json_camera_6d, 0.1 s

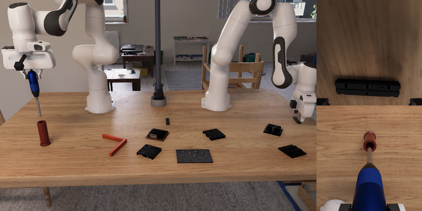R -530 -124 1095, 1 92 38, -100 2 -3, 35. L 766 51 1415, 2 90 43, -13 43 -89, 80. Camera 631, 0 -92 -38
{"right": {"position": [-0.530, -0.124, 1.095], "rotation": [0.032, 0.383, -0.923, -0.999, 0.020, -0.027], "gripper": 0.035}, "left": {"position": [0.766, 0.051, 1.415], "rotation": [0.992, 0.035, -0.123, -0.126, 0.430, -0.894], "gripper": 0.080}}

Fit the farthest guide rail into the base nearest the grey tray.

{"right": {"position": [-0.530, -0.125, 1.094], "rotation": [0.033, 0.383, -0.923, -0.999, 0.019, -0.027], "gripper": 0.000}, "left": {"position": [0.766, 0.055, 1.416], "rotation": [0.992, 0.035, -0.123, -0.126, 0.430, -0.894], "gripper": 0.080}}
